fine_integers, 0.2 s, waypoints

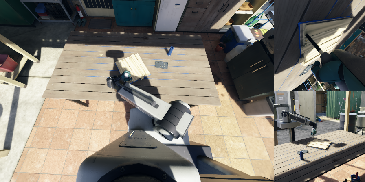R 445 220 130, 15 -97 -20, 85 23 -47, 0, tips 37 65 102, 19 32 74, 5 29 74, -8 26 68, -21 28 64. Base. Camera 8 174 884, 36 1 -93, 3 -100 0
44474,22019,12962,8787,17899,-13372,0,3704,6490,10202,1929,3156,7359,533,2882,7352,-806,2608,6833,-2080,2804,6405,0,0,0

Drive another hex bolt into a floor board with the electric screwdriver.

44498,21974,13257,8904,17710,-13328,0,3398,7190,9804,1946,3034,7148,535,2881,7343,-740,2745,5377,-1774,2813,5518,1,-4,-2
